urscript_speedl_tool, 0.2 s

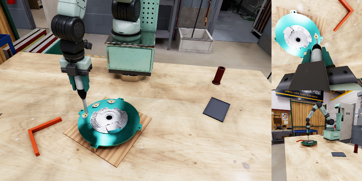R -197 409 527, 0 100 1, -99 0 13, 35. Camera 600, 2 62 78, 100 -3 0

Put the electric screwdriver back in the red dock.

speedl(in_tool([0.002, 0.000, -0.003, 0.00, 0.00, 0.00]), a=5)
rq_move(255)
